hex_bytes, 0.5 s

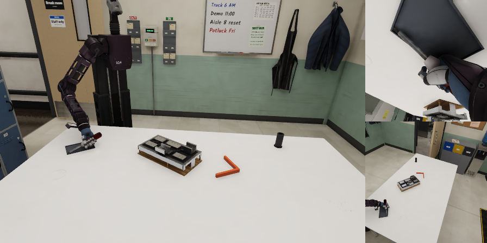R -501 631 1062, 54 7 -84, 10 98 14, 0, tips 30 53 86, 16 29 60, 5 27 60, -7 24 57, -18 24 55. Base. Camera 671, 1 41 91, 100 -2 0

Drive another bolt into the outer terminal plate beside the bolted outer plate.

7C374F7F1800800800FFF800800800800800800800800800800800800800800800800800800
